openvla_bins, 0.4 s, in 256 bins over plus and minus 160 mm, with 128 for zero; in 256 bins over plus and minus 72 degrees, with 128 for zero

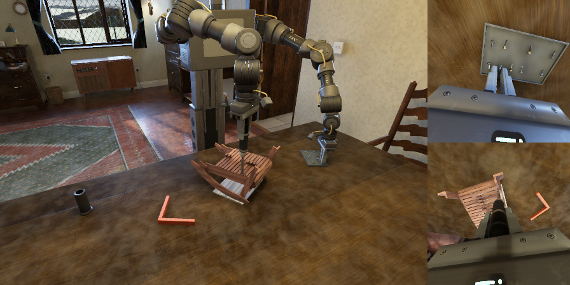R 104 -30 823, 2 88 47, -60 39 -70, 31. L 541 84 1188, 2 88 47, 9 -47 88, 9. Base. Camera 657, -2 -88 -47

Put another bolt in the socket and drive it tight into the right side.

128 129 129 128 128 128 0 128 129 129 128 128 128 1 128 128 128
